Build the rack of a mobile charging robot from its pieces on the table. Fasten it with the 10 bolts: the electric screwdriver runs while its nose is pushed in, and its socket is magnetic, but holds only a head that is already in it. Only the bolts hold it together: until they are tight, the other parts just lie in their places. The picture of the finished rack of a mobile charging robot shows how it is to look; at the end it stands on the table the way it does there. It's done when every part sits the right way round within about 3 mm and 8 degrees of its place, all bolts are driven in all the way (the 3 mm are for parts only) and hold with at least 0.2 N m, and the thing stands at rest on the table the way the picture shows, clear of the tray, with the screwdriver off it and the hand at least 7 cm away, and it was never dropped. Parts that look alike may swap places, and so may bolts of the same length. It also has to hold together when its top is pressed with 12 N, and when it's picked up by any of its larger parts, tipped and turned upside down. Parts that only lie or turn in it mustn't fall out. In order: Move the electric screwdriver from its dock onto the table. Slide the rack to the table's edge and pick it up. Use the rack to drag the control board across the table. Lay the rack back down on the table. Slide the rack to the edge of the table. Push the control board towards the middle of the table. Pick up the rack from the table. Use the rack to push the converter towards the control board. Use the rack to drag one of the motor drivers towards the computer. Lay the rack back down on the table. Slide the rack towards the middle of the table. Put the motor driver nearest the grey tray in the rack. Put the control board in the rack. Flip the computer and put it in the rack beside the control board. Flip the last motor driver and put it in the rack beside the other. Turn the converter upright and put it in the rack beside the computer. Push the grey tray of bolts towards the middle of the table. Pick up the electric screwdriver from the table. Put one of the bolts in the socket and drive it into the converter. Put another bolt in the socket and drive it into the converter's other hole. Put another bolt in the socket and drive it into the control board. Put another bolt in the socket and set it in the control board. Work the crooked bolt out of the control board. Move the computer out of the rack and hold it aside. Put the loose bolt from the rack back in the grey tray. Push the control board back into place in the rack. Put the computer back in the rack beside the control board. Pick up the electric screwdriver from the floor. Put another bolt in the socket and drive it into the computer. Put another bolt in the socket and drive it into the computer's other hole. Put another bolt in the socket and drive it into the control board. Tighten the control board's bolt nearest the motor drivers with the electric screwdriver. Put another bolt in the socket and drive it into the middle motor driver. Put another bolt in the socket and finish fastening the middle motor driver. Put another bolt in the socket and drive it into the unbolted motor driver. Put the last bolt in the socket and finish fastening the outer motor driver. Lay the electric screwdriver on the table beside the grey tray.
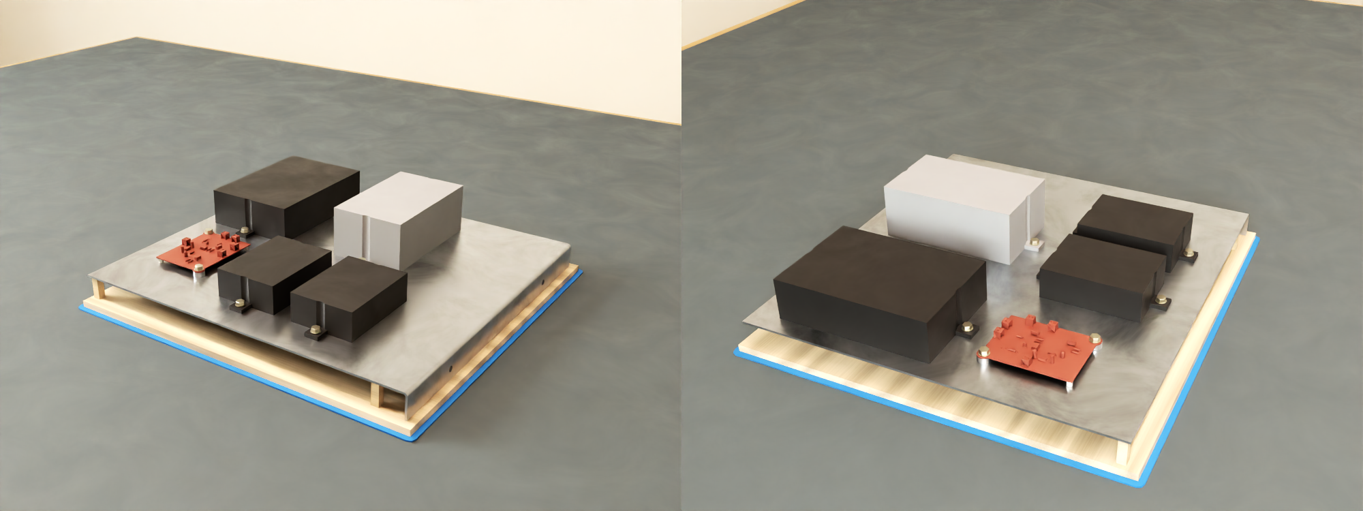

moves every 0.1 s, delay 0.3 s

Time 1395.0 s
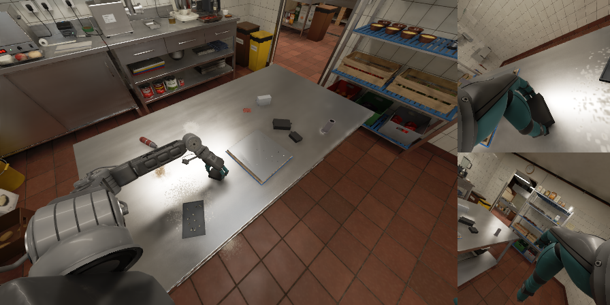C554 R621594242528587541548450572096t515488623i521604625m504606626r487607622e581602123 L488675343501600501405500532061t515493624i523416625m507416625r490457556e393622302 E550552

hold
hold
hold
hold
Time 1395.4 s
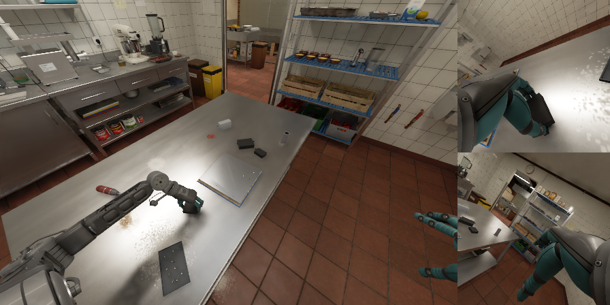C545 R613597275515587548526450583096t515488623i521604625m504606626r487607622e607605150 L457678336500600501400500505061t515493624i523416625m507416625r490457556e378625270 E537545

hold
Lt502477497m499511498
Lt503465494i499516499m499517497
Lt503460492i499519498m499520496
hold
Lt502463493i499518498m500519496
Lt502465494i499516498m500517496
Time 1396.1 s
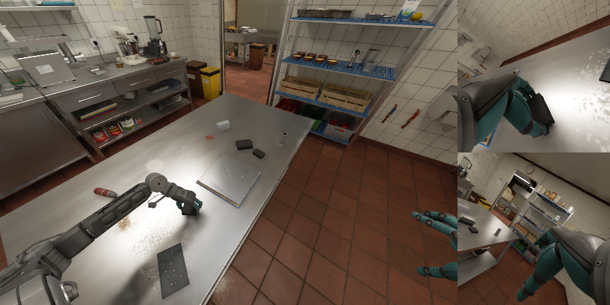C545 R609598275515587548526450583096t515488623i521604625m504606626r487607622e603606149 L453679335500600501400500504061t516492624i523416625m506416625r490457556e374626270 E537545

Lt502469495i499515499m500515497
Lt501472496i499513499m499514497
L500498500t501475497i499511499m499512498
L500490500t501476497
L500480501m500512498
L500471501
L501467501t501474497i499512499m500513497
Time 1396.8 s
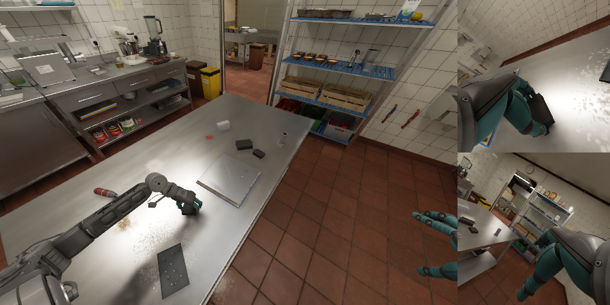C545 R609598275515587548526450583096t515488623i521604625m504606626r487607622e603606149 L453678335500600501400500504061t516493625i524416626m506416625r490457556e374626270 E537545

L504467505499499500500t501473497i499513499
L508470512499497500500m500514497
L515477524500491500500t501471496
L521485533500485500500t501469496i499514499m500515497
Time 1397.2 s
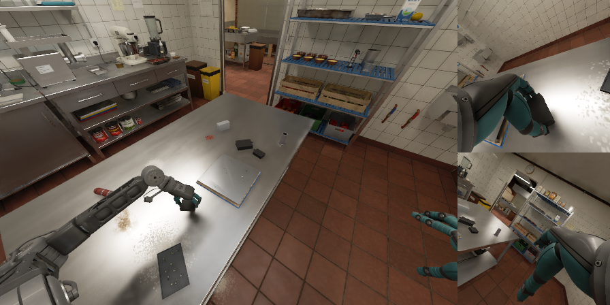C545 R609598275515587548526450583096t515488623i521604625m504606626r487607622e603606149 L453667335500600501400500504061t516493624i523416626m506416625r490457556e372623271 E537545

L526491540500482500500t502465494i499516498m500517496
L529493543500481499500t502466494
L530495545501481499500t501468494i499515498m499516496
L529496545501481500500t501469495
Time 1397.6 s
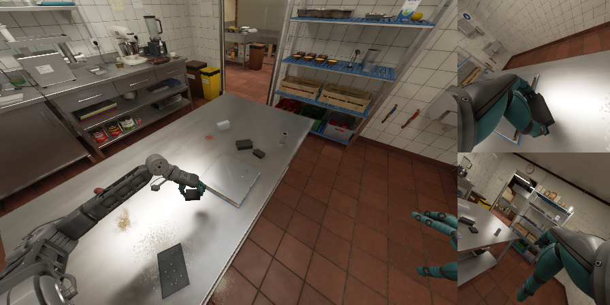C545 R609598275515587548526450583096t515488623i521604625m504606626r487607622e603606149 L460658346500600500401500489061t516492624i523416626m506416625r490457556e375621280 E537545

L529497545501481500500t501470496i499514499m499515497
L530497545500480500500t501472496i499513499m500514497
L530498544501480500500t501474497i499511499m500512498
L530498544501481500500t501475497
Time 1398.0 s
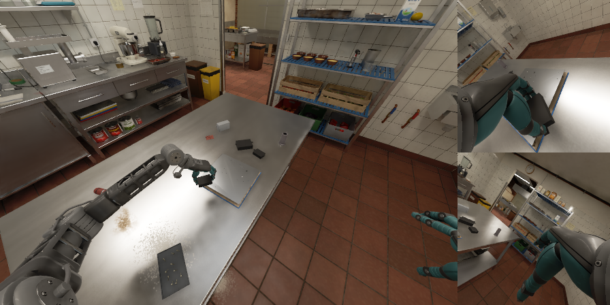C545 R609598275515587547526450583096t515488623i521604625m504606626r487607622e603606149 L472656364500600500407500463061t515493624i524417625m506417625r490457556e386621292 E537545

L530498544501481500500t501476497
L531497544501481500500
L531498544501481500500
L529501542501481500500t501475497
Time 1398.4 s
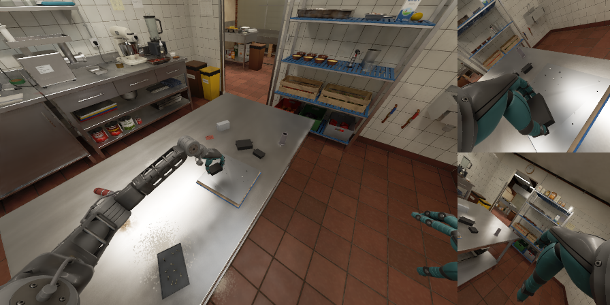C545 R609598275515587547526450583096t515488623i521604625m504606626r487607622e603606149 L484655382500600499420500439061t515493624i523417625m506416625r490457556e403624302 E537545

L523508533501485500500
L517517523501489500500t501474497
L509525513
L504529506
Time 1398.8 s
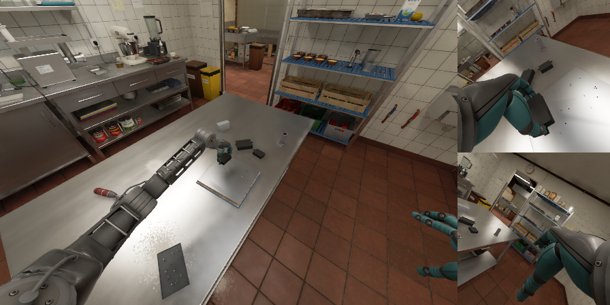C545 R609598275515587548526450583096t515488623i521604625m504606626r487607622e603606149 L496655399500600499439500420061t515493624i523416625m506416625r490457556e424621310 E537545

L501528502
L500525501m500513497
L501515500
hold
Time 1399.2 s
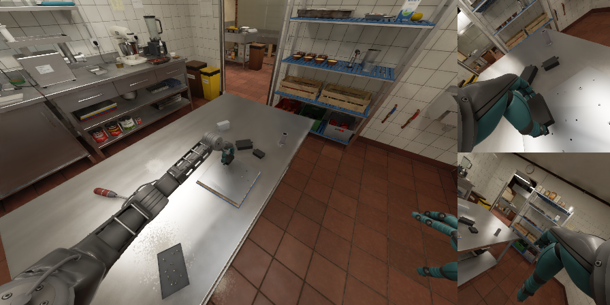C545 R609598275515587548526450583096t515488623i521604625m504606626r487607622e603606149 L499665405500600500445500417061t515492624i523416625m506416625r490457556e433620311 E537545

L500500500
Li499512499
hold
hold
hold
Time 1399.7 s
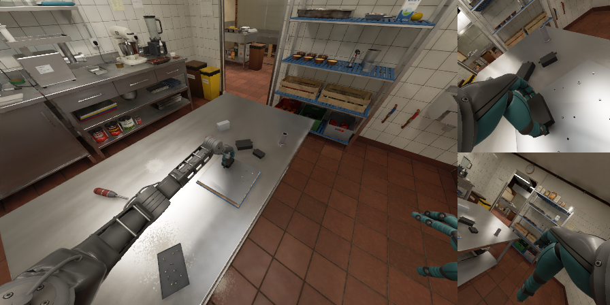C545 R609598275515587548526450583096t515488623i521604625m504606626r487607622e603606149 L500670405500600500445500417061t515493624i523417625m506416625r490457556e435621310 E537545

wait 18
Lt501473497i500512499
hold
hold
Lm499514497
Lt501471496i499513499
Lt501470496
hold
Lt501471496
hold
hold
Lt502471496
hold
hold
hold
hold
hold
hold
hold
hold
hold
hold
Lm500514497
hold
hold
Li498513499
hold
hold
hold
Lt502470496
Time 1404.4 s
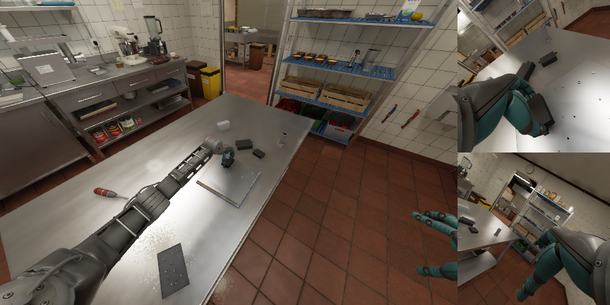C545 R609598275515587548526450583096t515488623i521604625m504606626r487607622e603606149 L500670405500600500445500417061t515492624i523417625m507416625r490457556e434621310 E537545

Li499514499m500515497
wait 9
L500501501
L500504501501499501500
L500505501501499502500
L500505500
L500504500501500501500
hold
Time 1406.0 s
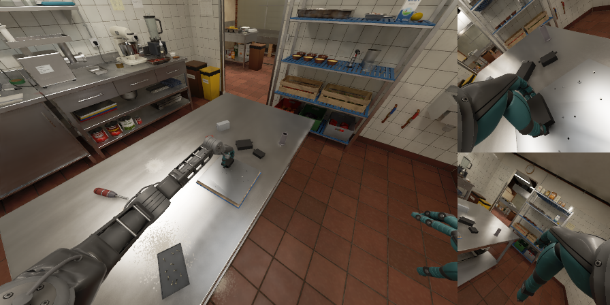C545 R609598275515587548526450583096t515488623i521604625m504606626r487607622e603606149 L499671405500600501445500416061t515492624i523417626m507417625r490457556e435621310 E537545

Lm499515497
hold
hold
hold
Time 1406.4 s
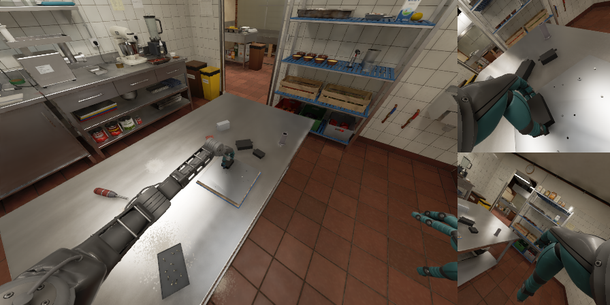C545 R609598275515587548526450583096t515488623i521604625m504606626r487607622e603606149 L499672405498600502446500416061t515492624i523417626m507417625r490457556e435622310 E537545

hold
Lt502469495
hold
L500501501
L500502501t502470496
L500502500
L500503500t501471496
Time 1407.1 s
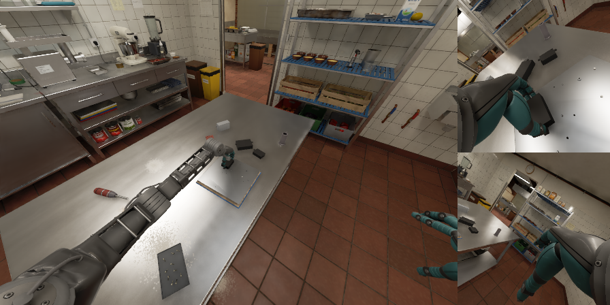C545 R609598275515587548526450583096t515488623i521604625m504606626r487607622e603606149 L499672405498600502446500416061t515492624i523416626m506416625r490457556e435622310 E537545

Lt501472496i500513499m500514497
hold
Lt501472497i500512499m500513497
Lt501473497
hold
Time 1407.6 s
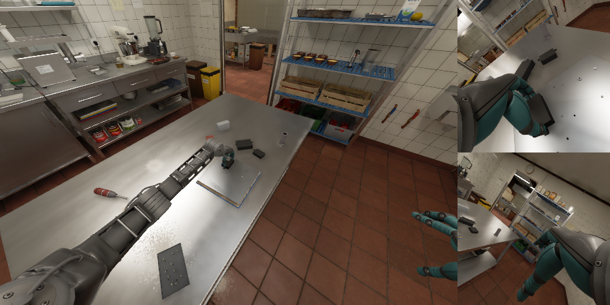C545 R609598275515587548526450583096t515488623i521604625m504606626r487607622e603606149 L500673405498600502446501416061t516493624i524417626m506417625r490457556e435622310 E537545

hold
Lt501465494i499515498m500516496e504502497
Lt501464493
hold
Lt502468494i499515498m499516497
Lt501477497i499511499m499512498
Lt501483499i499508500m499509499
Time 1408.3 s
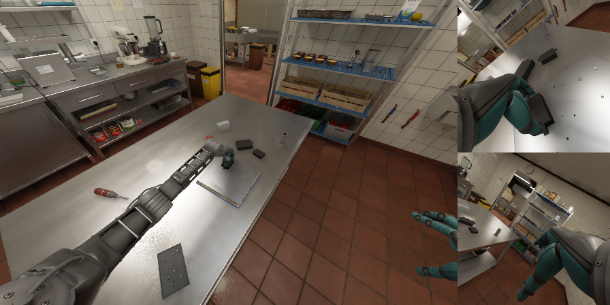C544 R610596279514587548524450583096t515488623i521604625m504606626r487607622e606605154 L498672407498600502447501415055t515489624i524419625m507419624r490457556e437621311 E537545

Lt501487499i499505500m500507499
Lt501491500i500504500m500505500
Lt500493500i500502500m500504500
Lt500494500m500503500r500501501
Lt500492500r500501502
Lt501487499i499504499m500505499
Lt501482498i499507499m500508498
Lt501480498i499508499m500509498r500500499
Lt501483499i500507500m500508499
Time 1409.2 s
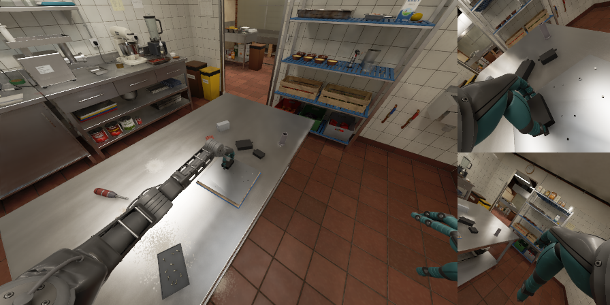C545 R609598275515587548526450583096t515488623i521604625m504606626r487607622e603606149 L500673405498600502446501416057t515491625i524419626m506419625r490458557e436623309 E537545

Lt501486499i500506500m500507499
Lt501489499i500505500m500506499r500499499
Lt501490499i499504499m499505499
Lt501491500i499503500
hold
Li500503500r500501501
Lt501489499i500504499
Lt501484498i500506499m500507499
Lt501480498i499509500m500510499
Lt501482499i499508500m500509499r500499499
Lt501486499i500506500m500507499
Lt501489499i500504499m500506499
Lt501491499m500505499
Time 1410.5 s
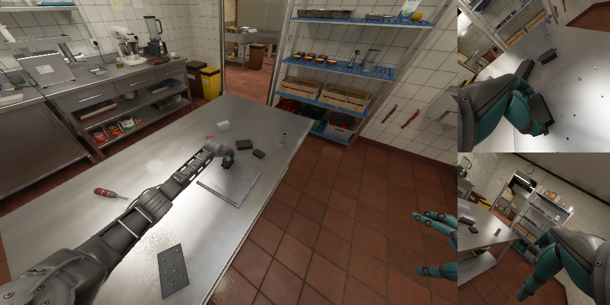C545 R609598275515587548526450583096t515488623i521604625m504606626r487607622e603606149 L500673405498600502445501416056t515490624i523419625m506419625r490458557e436623309 E537545

Lt501492500i500503500m500504500r500501501
Lt500493500
Li500502500r500501502
Lt501491500i499503500m500505499
Lt501489500i499504500
Lm500506499r500499499
Lt501488499i500505500
Lt501486499i500506500m499507499r500499498
hold
Lt501487499
Lt501488499i499505499m500506499
Lt501489499
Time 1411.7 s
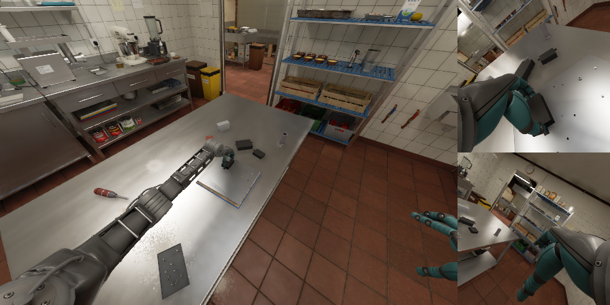C545 R609598275515587548526450583096t515488623i521604625m504606626r487607622e603606149 L500673405498600502445501416056t515490625i524419626m506419625r490457556e436623309 E537545

Lt501490499
Li500504500
Lt501491500m500505499
Lt501492500i500503500r500501501
Lm500504499
Lr500501502
Lt500490500i500504500m500505500r500500501
Lt501488500i500505500m500506500r500499500
Lt501488499m500507499r500499499
hold
Lr500500499
Lt500490500m499506499
Li499504500m499505499
Lt500492500i499503500
Lt501491499r500501501
Lt501487499i500505499m500506499
Lt501485499i500506500m500507499
Lt501487500r500499499
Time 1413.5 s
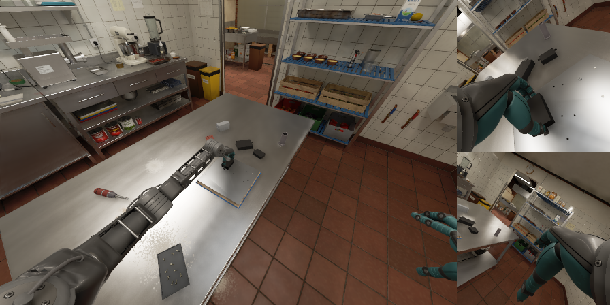C545 R609598275515587548526450583096t515488623i521604625m504606626r487607622e603606149 L500673405498600502445501416057t515491624i523418625m506419625r490457557e436623309 E537545

Lt501489500i500505500m500506499
Lt501490499
Lt501489499
Lt501488499
hold
Lt501489499
Lt501490499i499504499m500505499
Lt501491500
Lt500494500i500502500m500503500
Lt500499500i500501500m500501500
Lt500501500i500499501m500499500
Lt500504500i500497500m500497500
Lt500506500i500493500m500493500r500501501
Lt500513500i500486500m500486500r500502505
Lt500509500i500490500m500489500r500501505
Lt500504500m500494500r500501505
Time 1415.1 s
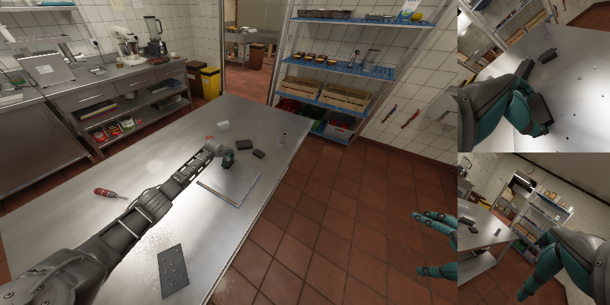C545 R609598275515587548526450583096t515488623i521604625m504606626r487607622e603606149 L499674405498600502446500416062t515493624i524416625m507416625r490457556e436623309 E537545

L500496500t500499500r500501505
L500486500m500501500r500501504
L500476500r500501503
L500469500
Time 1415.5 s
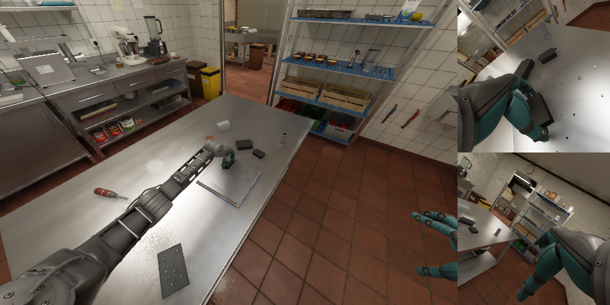C545 R609598275515587548526450583096t515488623i521604625m504606626r487607622e603606149 L499674405498600502446500416083t515503624i524405625m507404625r490459562e436623309 E537545

L501466497
L502464492501501498500
L503463485502503497500
L504463474504506495500
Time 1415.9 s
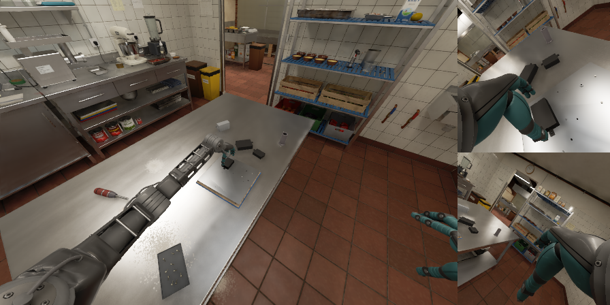C545 R609598275515587548526450583096t515488623i521604625m504606626r487607622e603606149 L499664405498600502446501416082t515502624i524405625m507405625r490460566e435621310 E537545

L506463466506507494500
L507463462506508493500
L508463462506508493500
L509462462506508492500
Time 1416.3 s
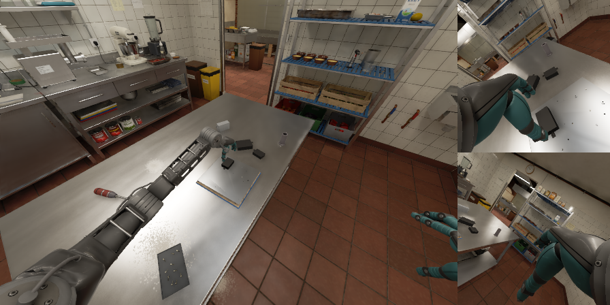C545 R609598275515587548526450583096t515488623i521604625m504606626r487607622e603606149 L501648397504600507441508419082t515502624i524405625m507405625r490460566e428623309 E537545

L509463461506508492500
L508464461506509493500
L508464461506509493500
L508463462506508493500
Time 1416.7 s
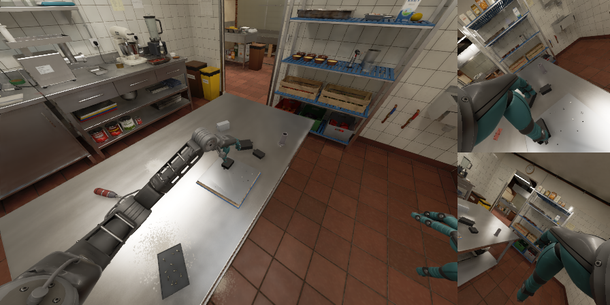C545 R609598275515587548526450583096t515488623i521604625m504606626r487607622e603606149 L505633382515598515434522428082t515502624i524405625m507405625r490460566e418627305 E537545

L508463462506508493500
L508463462506508492500
L508464464506508493500
L507467467505507493500
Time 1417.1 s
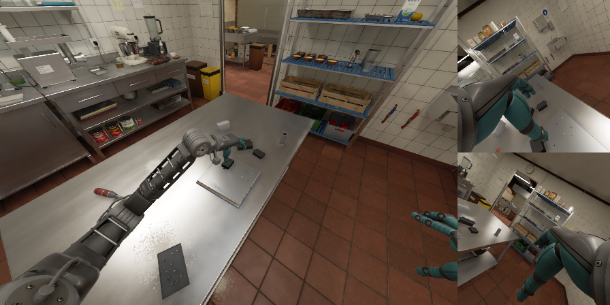C545 R609598275515587548526450583096t515488623i521604625m504606626r487607622e603606149 L508617366527594522429535438082t515502624i524405625m507405625r490460566e412629302 E537545

L507472472504506494500
L505481480503505496500
L503488489502503498500
L501495496
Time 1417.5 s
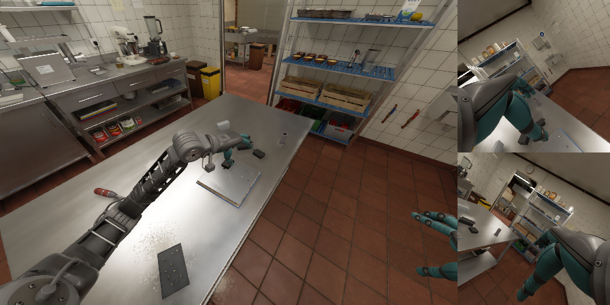C545 R609598275515587548526450583096t515488623i521604625m504606626r487607622e603606149 L511603351539588526427547449082t515502624i524405625m507405625r490460566e411629301 E537545

hold
hold
L500500500
hold
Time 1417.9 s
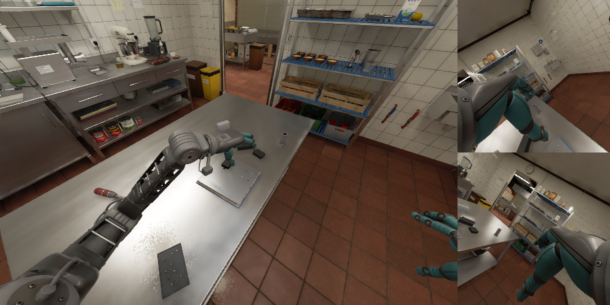C545 R609598275515587548526450583096t515488623i521604625m504606626r487607622e603606149 L513599347542587527427550453082t515502624i524405625m507405625r490460566e411629301 E537545

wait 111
B500504505
B500510513
B500517523
B500523531
B501530540
B503537548
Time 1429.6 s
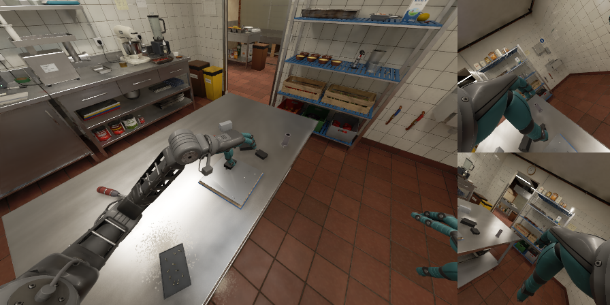C544 R608597275515587548525450583096t515488623i521604625m504606626r487607622e603605148 L511597346542587527428550452082t515502624i524405625m507405625r490460566e411628300 E537545

B504544555
B506550562
B509555568
B513560574
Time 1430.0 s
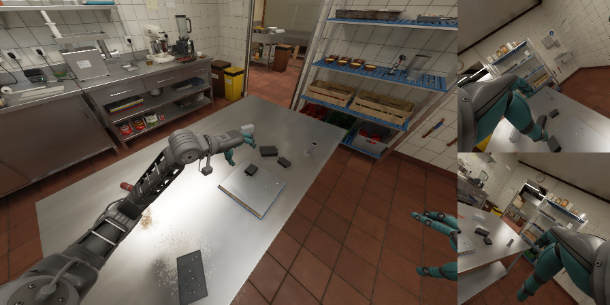C545 R608596283514587548523450584096t515488623i521604625m504606626r487607622e606604153 L509596352541587528429550451082t515502624i524405625m507405625r490460566e412627302 E537545

B517564578
B522567582
B527568584
B531568586
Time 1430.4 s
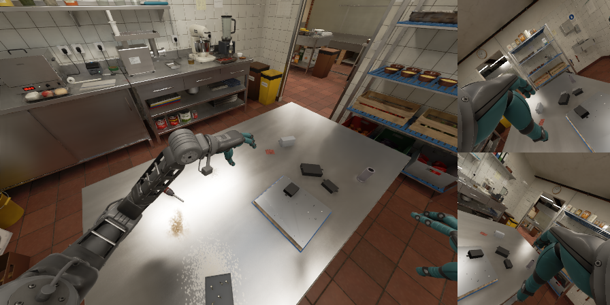C545 R605598282514587548523450584096t515488623i521604625m504606626r487607622e604606149 L506598350541587528429550450082t515502624i524405625m507405625r490460566e411629300 E537545

B535566586
B540563586
B543560585
B545556583
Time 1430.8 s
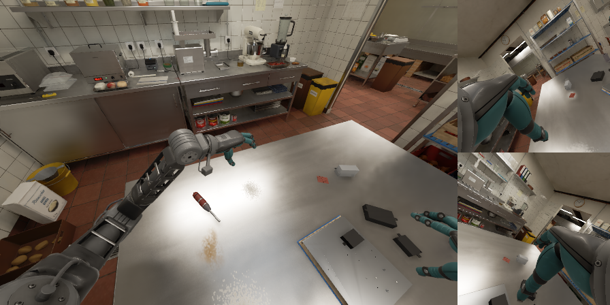C545 R606602284513587548522450584096t515488623i521604625m504606626r487607622e606610151 L507602352541587528429550450082t515502624i524405625m507405625r490460566e412633300 E537545

B546550580
B545544576
B543538571
B541532565
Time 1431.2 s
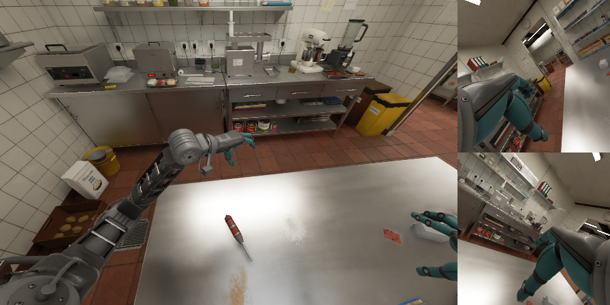C544 R604597282513587548522450584096t515488623i521604625m504606626r487607622e603605149 L505598350541587528429550450082t515502624i524405625m507405625r490460566e409628297 E537545

B538526558
B534521551
B529516543
B523512535
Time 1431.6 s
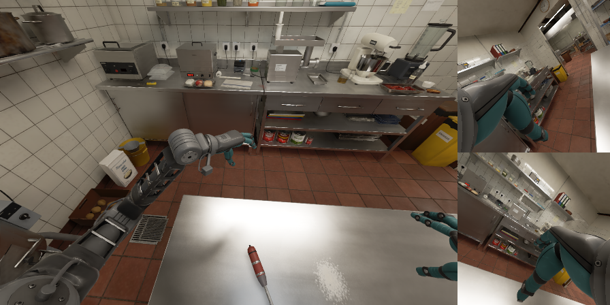C544 R612599283514587548523450584096t515488623i521604625m504606626r487607622e609608152 L513600352541587528429550451082t515502624i524405625m507405625r490460566e415630301 E537545

B517509526
B511506517
B506502508
hold
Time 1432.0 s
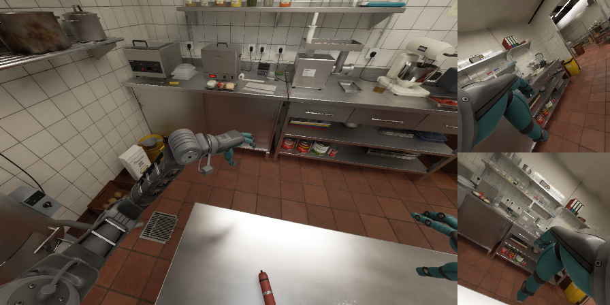C544 R608596282514587548524450583096t515488623i521604625m504606626r487607622e605604153 L510596351541587528428550451082t515502624i524405625m507405625r490460566e410627302 E537545

hold
hold
hold
hold
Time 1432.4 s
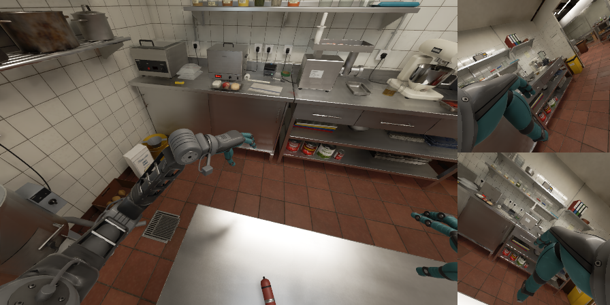C545 R609598273515587548526450583096t515488623i521604625m504606626r487607622e603606147 L512598345542587527427550453082t515502624i524405625m507405625r490460566e410629299 E537545

hold
hold
hold
hold
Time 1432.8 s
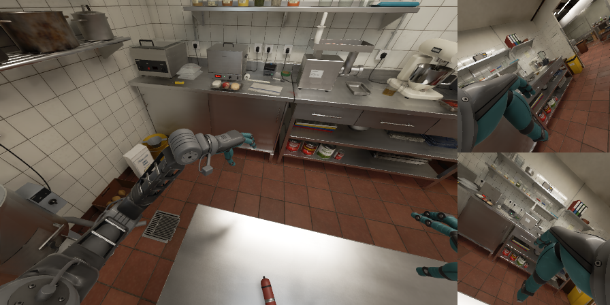C544 R606598281515587548525450583096t515488623i521604625m504606626r487607622e601606155 L508598352542587527428550452082t515502624i524405625m507405625r490460566e407629305 E537545

hold
hold
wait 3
Ri499501499m500487500r500493501
Ri496501499m501459489r500466498
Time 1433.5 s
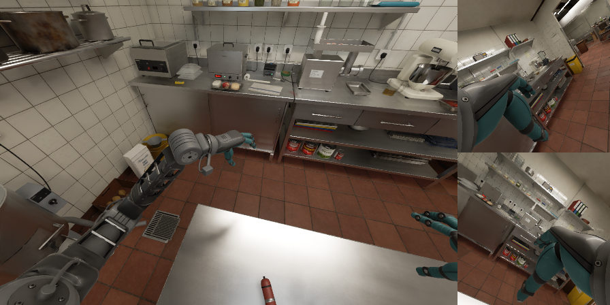C544 R605598281515587548525450583096t515488623i521604625m504606626r487607622e602606155 L508598352541587527428550452082t515502624i524405625m507405625r490460566e407629305 E537545

Ri495502499m502443465r502438474
Rm502457455r502446452
Rm502480465r503472450
Ri499501499r501493473
Rm500498493
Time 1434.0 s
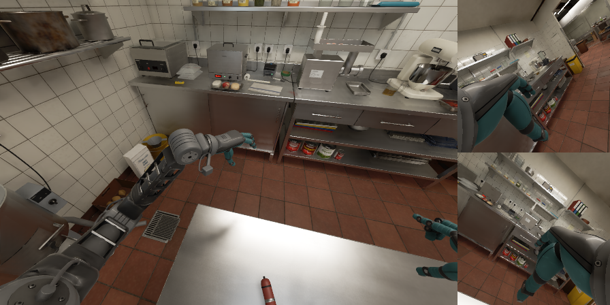C544 R605598281515587548525450583075t515488623i517603625m505554603r488555608e601606155 L508598352541587527428550452082t515502624i524405625m507405625r490460566e407629305 E537545

Rm500499496r500500496
Ri500501500m500500497
hold
E499500
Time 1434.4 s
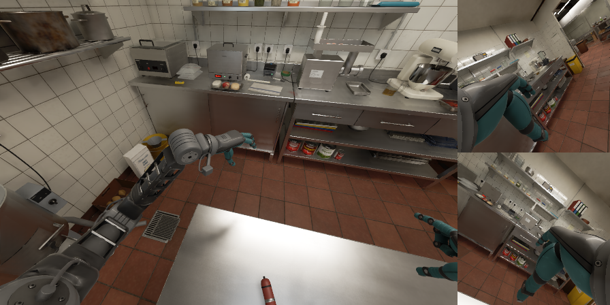C544 R605598281515587548525450583071t515488623i515605624m506544576r490539570e601606155 L508598352541587527428550452082t515502624i524405625m507405625r490460566e407629305 E537545

E489500
E468499
E439499
E408498
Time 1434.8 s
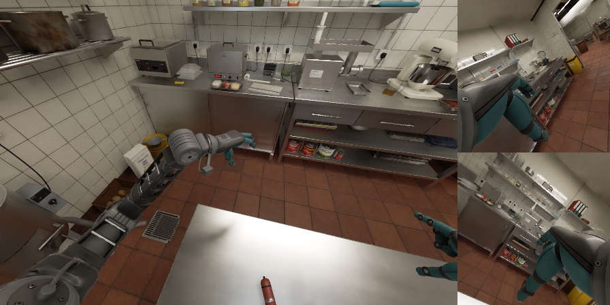C544 R605598281515587548525450583072t515488623i515606624m506544575r490540566e602606156 L508598352541587527428550452082t515502624i524405625m507405625r490460566e407629305 E537545

E380498
E356497
E339497
E329497
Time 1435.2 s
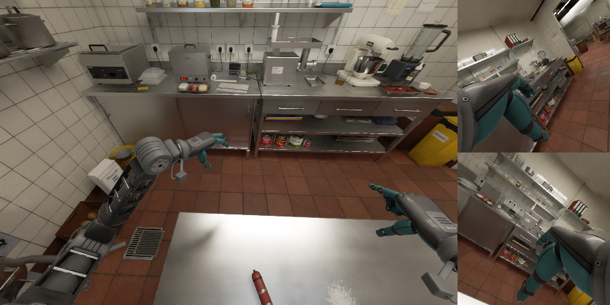C544 R594596297505587550508450586072t515488623i515606624m506544575r490540566e614604173 L486597348536587535438550439082t515502624i524405625m507405625r490460566e395627283 E522544

E327497
E332497
E344497
E363497
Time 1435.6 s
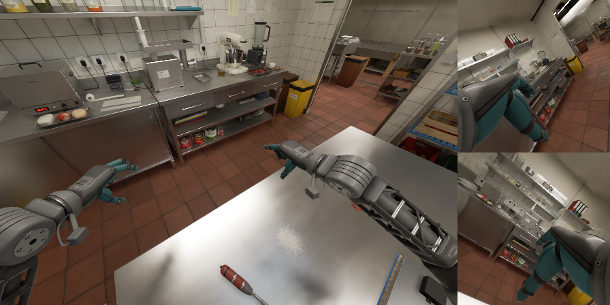C544 R541598346475587543455450574072t515488623i515606624m506544575r490540566e631606258 L423599322508587549487550414082t515502624i524405625m507405625r490460566e390629215 E484544

E389497
E419498
E452499
hold
